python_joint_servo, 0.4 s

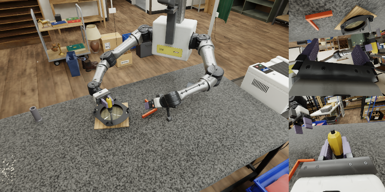R joints 67 30 -67 54 -24 45 -91, 740 -153 211, 41 91 -6, 91 -41 0, 29. L joints 83 26 -85 61 128 -77 75, 631 89 195, -23 -66 -71, 75 -58 30, 94. Torso joints 277. Base. Camera 1383 358 942, -70 -31 -65, -41 91 0
right.servo_j([1.163, 0.528, -1.171, 0.947, -0.418, 0.787, -1.596])
right.gripper.move(0.029)
left.servo_j([1.442, 0.447, -1.489, 1.070, 2.225, -1.345, 1.309])
left.gripper.move(0.094)
torso.move(0.277)
base.move(0.000, 0.000, 0.000)

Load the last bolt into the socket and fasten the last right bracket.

right.servo_j([1.153, 0.522, -1.165, 0.937, -0.417, 0.793, -1.609])
right.gripper.move(0.000)
left.servo_j([1.442, 0.448, -1.490, 1.071, 2.225, -1.345, 1.310])
